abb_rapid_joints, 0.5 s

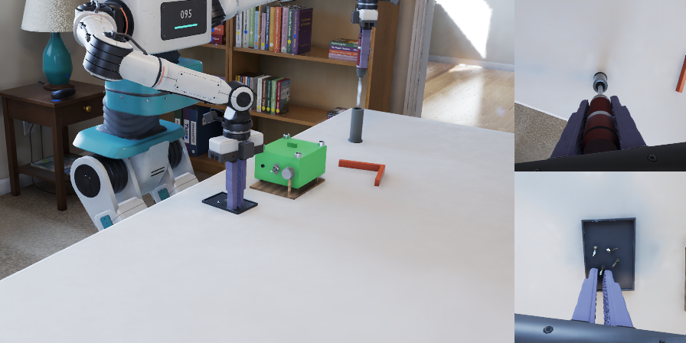R joints 85 45 -106 100 -97 71 -106, 456 -218 18, 0 0 -100, 30 95 0, 10. L joints 121 67 -112 78 -80 99 -140, 470 488 255, 0 0 -100, 50 -86 0, 34. Torso joints 336. Camera 1226 -1449 615, -47 81 -34, 86 51 3
T_ROB_R: MoveAbsJ [85.3,44.6,-106.4,99.6,-96.8,71.2,-106.0], vmax, fine, tool0;
T_ROB_R: g_MoveTo 9.8;
T_ROB_L: MoveAbsJ [120.8,66.6,-112.2,78.0,-79.7,98.5,-139.8], vmax, fine, tool0;
T_ROB_L: g_MoveTo 33.8;
Set_torso [335.6];

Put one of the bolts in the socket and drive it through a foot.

T_ROB_R: MoveAbsJ [85.0,44.6,-106.5,99.5,-97.1,70.8,-106.1], vmax, fine, tool0;
T_ROB_R: g_MoveTo 9.9;
T_ROB_L: MoveAbsJ [123.4,65.1,-113.8,76.2,-78.5,99.7,-140.4], vmax, fine, tool0;
T_ROB_L: g_MoveTo 0.0;
